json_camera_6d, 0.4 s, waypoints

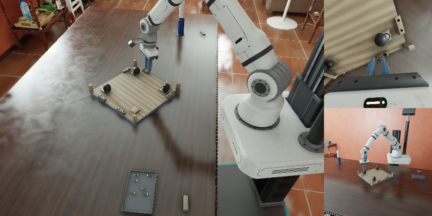R -70 -206 1291, -7 75 66, -47 -61 64, 16. Base. Camera 776, 0 -73 -68
{"arm": {"position": [-0.070, -0.206, 1.291], "rotation": [-0.880, 0.269, -0.393, -0.471, -0.608, 0.639], "gripper": 0.016}, "base": [0.000, 0.000, 0.000]}

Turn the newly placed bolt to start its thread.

{"arm": {"position": [-0.071, -0.204, 1.289], "rotation": [-0.910, 0.274, -0.310, -0.414, -0.625, 0.661], "gripper": 0.016}, "base": [0.000, 0.000, 0.000]}
